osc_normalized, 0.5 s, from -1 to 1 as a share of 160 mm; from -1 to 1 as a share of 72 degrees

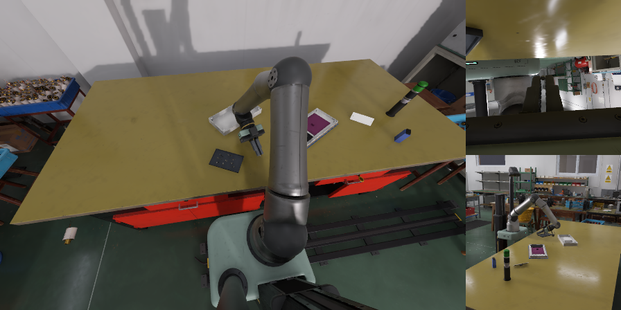R 378 -45 62, -86 -25 -44, 28 -96 0, 6. Base. Camera 2 139 644, 55 -9 -83, -16 -99 0

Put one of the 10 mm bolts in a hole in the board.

[0.000, 0.000, 0.000, -0.001, -0.002, -0.001, 0.99, -0.004, -0.853, 0.002]
